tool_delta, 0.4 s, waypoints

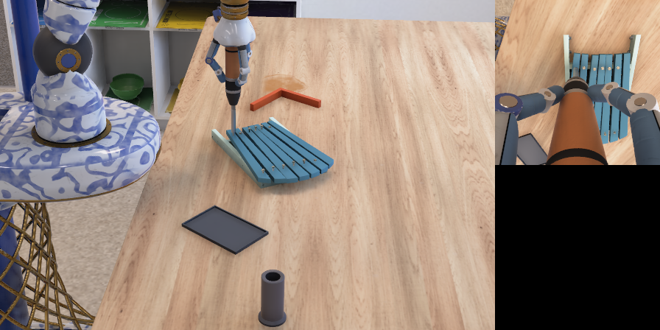R -30 722 1723, -1 100 6, 100 2 -7, 29, tips 0 -25 146, 20 9 145, -16 12 144. Base. Camera 903, 0 48 88, 100 0 0

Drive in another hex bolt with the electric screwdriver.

R500500504500500500485t500521490i476486485m521485486
